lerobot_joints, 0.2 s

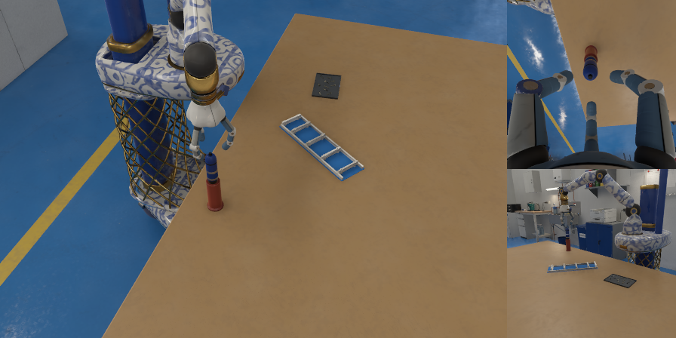R joints 52 37 -13 76 8 67 -27, 331 -469 239, 0 1 -100, 78 -62 -1, 63, tips 0 -39 147, 34 20 147, -34 20 147. Torso joints 534. Base. Camera 741 -1283 1056, -24 67 -71, 94 33 -1
{"j1.pos": 51.9, "j2.pos": 37.1, "j3.pos": -12.9, "j4.pos": 76.5, "j5.pos": 8.1, "j6.pos": 67.5, "j7.pos": -27.0, "grip.pos": 44, "thumb_x.pos": 0.0, "thumb_y.pos": -39.5, "thumb_z.pos": 146.5, "index_x.pos": 34.3, "index_y.pos": 19.8, "index_z.pos": 146.5, "middle_x.pos": -34.4, "middle_y.pos": 19.8, "middle_z.pos": 146.6, "t1.pos": 534.1, "forward.pos": 0.0, "left.pos": 0.0, "turn_left.pos": 0.0}

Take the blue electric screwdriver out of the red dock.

{"j1.pos": 52.0, "j2.pos": 37.3, "j3.pos": -12.9, "j4.pos": 76.9, "j5.pos": 8.1, "j6.pos": 66.9, "j7.pos": -27.1, "grip.pos": 45, "thumb_x.pos": 0.0, "thumb_y.pos": -39.7, "thumb_z.pos": 146.6, "index_x.pos": 33.9, "index_y.pos": 20.2, "index_z.pos": 146.6, "middle_x.pos": -34.8, "middle_y.pos": 19.9, "middle_z.pos": 146.7, "t1.pos": 534.1, "forward.pos": 0.1, "left.pos": 0.2, "turn_left.pos": 0.0}
